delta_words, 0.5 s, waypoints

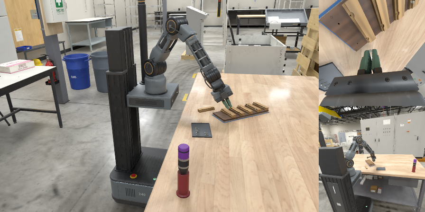R 355 525 1254, 48 87 -9, 88 -47 10, 6. Base. Camera 616, -1 38 92, 100 3 0

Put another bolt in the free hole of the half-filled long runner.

R right 35 up 2 away 17 tipaway 18 cw 29 tipleft 5 close 6 B500500500
